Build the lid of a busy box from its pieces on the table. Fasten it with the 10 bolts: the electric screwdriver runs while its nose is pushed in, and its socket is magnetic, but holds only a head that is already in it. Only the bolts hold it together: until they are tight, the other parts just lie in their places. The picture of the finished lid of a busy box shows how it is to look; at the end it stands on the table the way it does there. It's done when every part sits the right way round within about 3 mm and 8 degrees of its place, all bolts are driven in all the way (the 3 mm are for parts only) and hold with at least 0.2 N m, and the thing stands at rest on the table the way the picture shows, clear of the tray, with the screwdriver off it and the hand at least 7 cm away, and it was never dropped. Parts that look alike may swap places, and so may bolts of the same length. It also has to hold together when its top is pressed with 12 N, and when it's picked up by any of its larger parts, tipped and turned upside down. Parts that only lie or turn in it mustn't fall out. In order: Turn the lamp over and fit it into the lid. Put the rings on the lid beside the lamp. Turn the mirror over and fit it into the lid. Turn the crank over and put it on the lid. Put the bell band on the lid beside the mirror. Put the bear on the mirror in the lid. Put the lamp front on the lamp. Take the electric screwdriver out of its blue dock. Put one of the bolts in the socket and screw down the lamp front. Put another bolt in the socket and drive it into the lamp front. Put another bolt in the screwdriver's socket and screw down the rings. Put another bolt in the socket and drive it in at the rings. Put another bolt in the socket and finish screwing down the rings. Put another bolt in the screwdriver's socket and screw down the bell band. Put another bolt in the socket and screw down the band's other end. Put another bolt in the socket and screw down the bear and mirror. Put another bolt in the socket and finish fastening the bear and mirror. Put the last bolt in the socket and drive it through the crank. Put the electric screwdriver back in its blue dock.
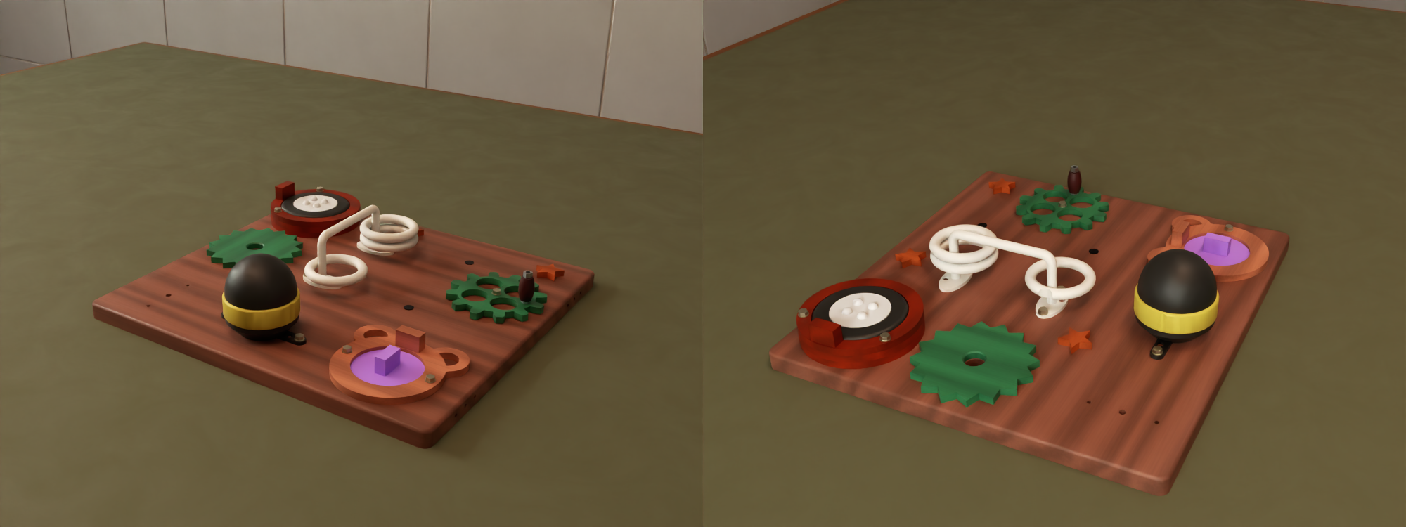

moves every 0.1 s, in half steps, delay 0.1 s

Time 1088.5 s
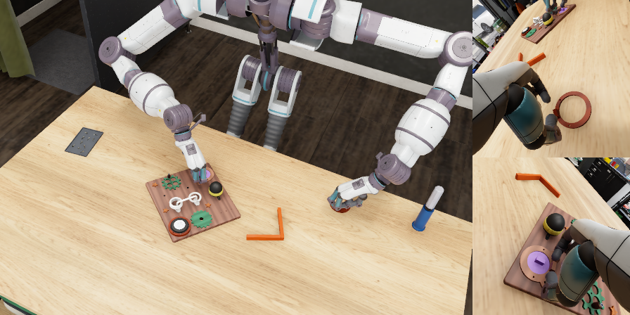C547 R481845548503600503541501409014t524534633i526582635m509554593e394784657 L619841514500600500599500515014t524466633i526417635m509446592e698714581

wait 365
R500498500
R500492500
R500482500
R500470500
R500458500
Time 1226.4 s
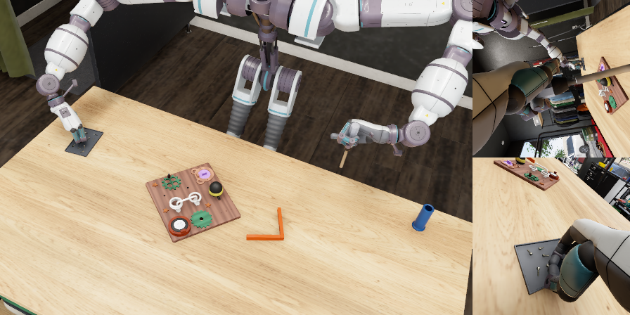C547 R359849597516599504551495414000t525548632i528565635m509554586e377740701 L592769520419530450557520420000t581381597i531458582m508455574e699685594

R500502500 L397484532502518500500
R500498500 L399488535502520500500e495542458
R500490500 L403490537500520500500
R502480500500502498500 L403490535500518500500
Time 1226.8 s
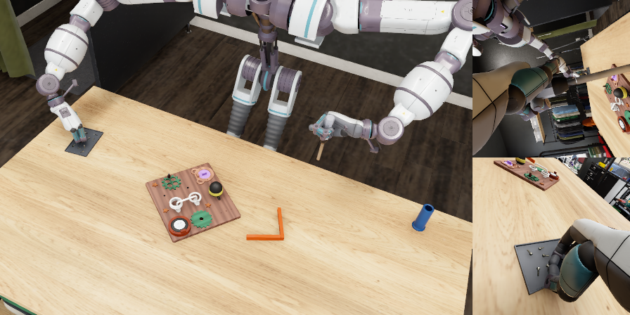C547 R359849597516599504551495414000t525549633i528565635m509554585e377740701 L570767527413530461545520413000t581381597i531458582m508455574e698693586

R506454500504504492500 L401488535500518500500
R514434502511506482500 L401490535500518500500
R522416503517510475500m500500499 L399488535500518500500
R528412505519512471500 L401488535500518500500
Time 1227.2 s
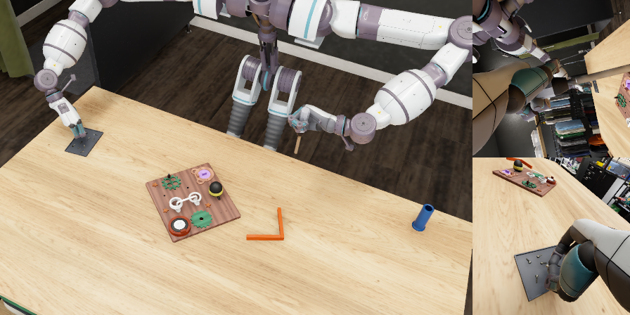C547 R361840598522597506548495413000t524549633i528565635m509554585e377736702 L552765534409529471535520409000t581381597i531458582m508455574e695702577

R536416507519512469500 L399488535500518500500
R548428512519510467500 L401488533500518498500
R559446516519510465500 L399488535500518498500e445584422
R569462518517512465500 L399490535500518500500
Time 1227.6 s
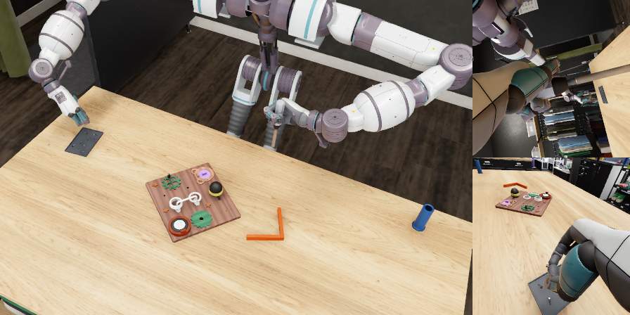C547 R371822600545588517539498408000t524549633i528565635m509554584e376729705 L529762542405528484522519404000t581381597i531458582m508455574e685724558

R583480521517512465500 L399490535500518500500
R595498523517512465500 L403494537500516498500
R599502521515512465500 L401486537500516500500e411558417
R597504519513512464500 L397484536500518500500
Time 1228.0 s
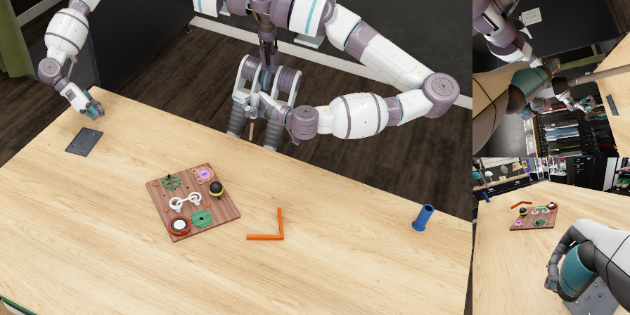C547 R389817604566572523531501405000t524549633i528565635m509554584e377726708 L508761550404528496510519402000t581381597i531458582m508455574e668739541

R594506507513512464500 L395484532500518500500
R586504493513512464500 L395482532500518498500
R583508475511512464500 L399486533500516498500
R580508457511512462500 L401488533498516500500
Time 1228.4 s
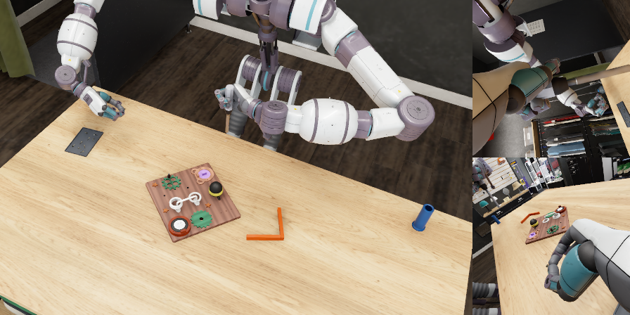C547 R409817605583551523524504403000t525549633i528565635m509554584e377730707 L486757557404527509497519402000t581381597i531458582m508455574e644747525

R574506441509512464500i500499500 L401488533498516500500
R573508428509512464500 L397488532500518500500
R571510422507512464500e510582456 L397486534500518498500
R569510420507512464500t500502499 L399488535498518498500e369496461
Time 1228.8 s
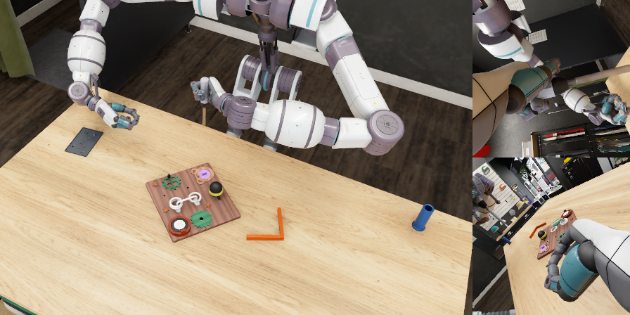C547 R425818592595527518518505402000t525549633i528564635m509554584e379746700 L465755565406526520484518403000t581381597i531458582m508455574e617752515

R567508424507512466500 L405488533498516500500
R562508432507512468500i500498499 L413488531500514500500
R554508444507510474500 L427492528500512498500
R544506455505508480500 L441490520498508500500
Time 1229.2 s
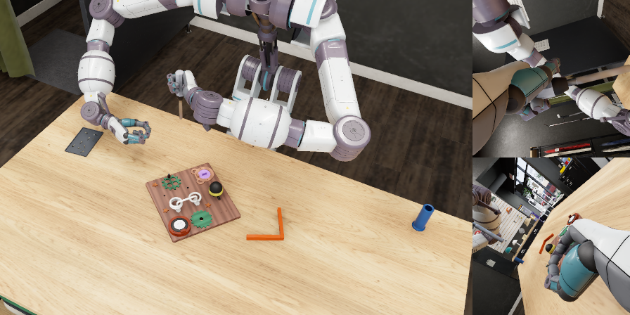C547 R438818577599502512512507401000t524549633i528564635m509554584e383761691 L446753572409526531473518405000t581381597i531458582m508455574e593752511

R529504469502506486500 L462494513498506500500
R519502481502504490500 L476498509
hold
R502500498500502500500 L498498502
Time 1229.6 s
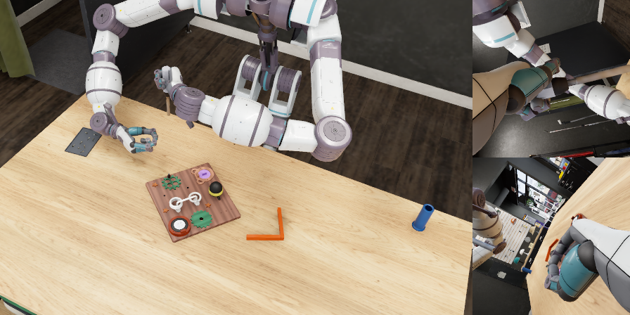C547 R444818571599493509510508401000t524549633i528564635m509554584e385767689 L438752575410526535469517407000t581381597i531458582m508455574e586752510

R500500500
R502500500500502500500
L500500500498500498500
hold
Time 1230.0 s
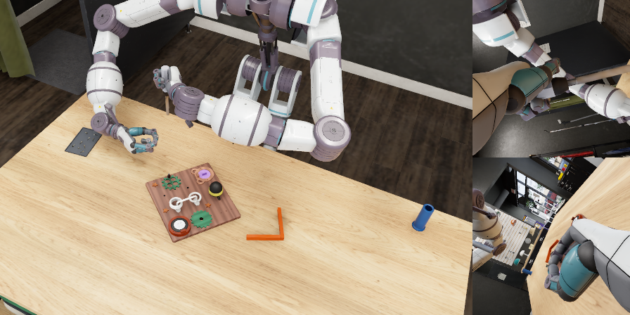C547 R444818571599493508509508401000t524549633i528564635m509554584e385767689 L438752575410526534469517406000t581381597i531458582m508455574e586752510

L500498500
hold
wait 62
L500500500
R500500500500496500500 L498506500
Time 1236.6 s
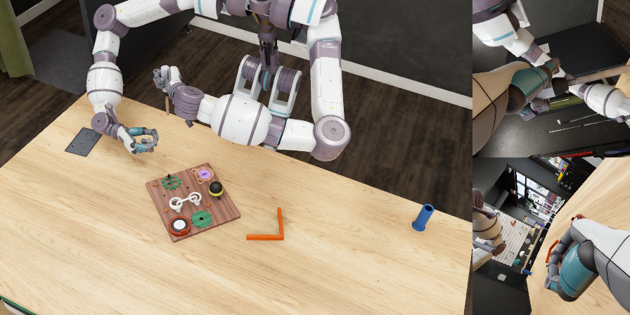C547 R444818571599493508509508401000t524549633i528564635m509554584e385766689 L438752575410527534469517406000t581381597i531458582m508455574e586751510

R498500500500492500500 L492516502
R498500498500490500500 L484534503
R498498498500488500500 L474550507498500498500
L466566507
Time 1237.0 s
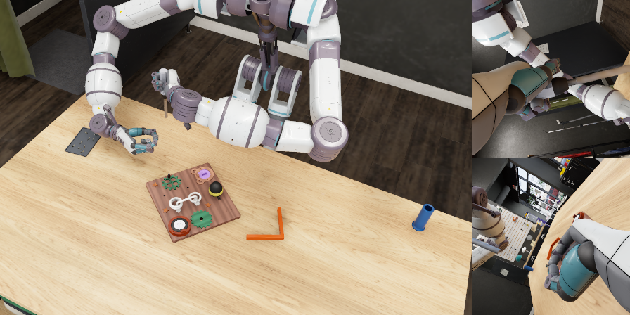C547 R444818571599493515515508401000t524549633i528564635m509554584e385767686 L435759575410527534469517406000t581381597i531458582m508455574e583755511

L462572507498500498500
L464572507498500496500
L468562505
L476546503
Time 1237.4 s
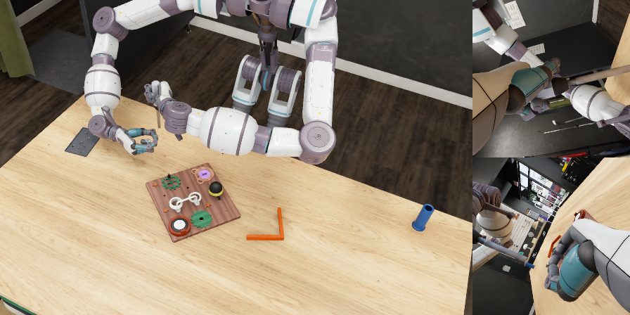C547 R444818571598493516516508402000t524549633i528564635m509554584e385767685 L428771576410528535469516406000t581381597i531458582m508455574e577761514

L486530504
L494512502
L498502502498500498500
L500500500
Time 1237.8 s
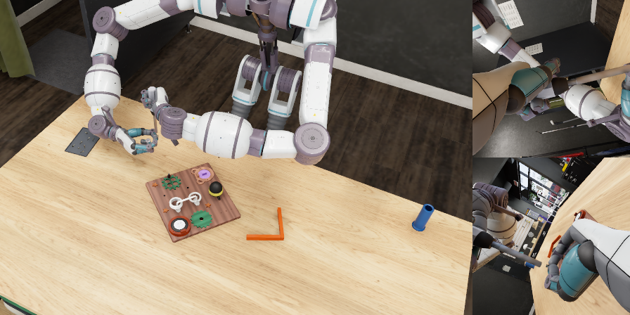C547 R444818571598493516516508402000t524549633i528564635m509554584e385767685 L425777577411529534469516406000t581381597i531458582m508455574e574764516

hold
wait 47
Ri500499500
hold
hold
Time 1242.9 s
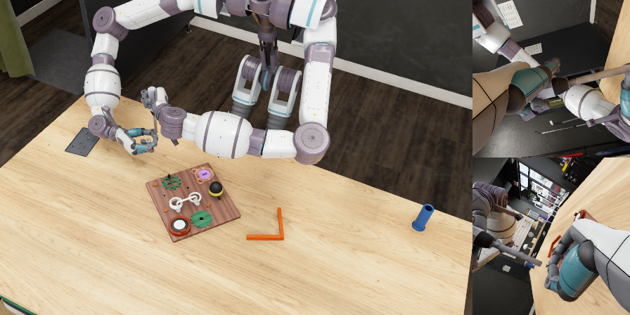C547 R444818571598493516516508402000t524549633i528564635m509554584e385767685 L425777577411529534469516406000t581381597i531458582m508455574e574764516

Ri500498499
hold
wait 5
L502500498
L504502498
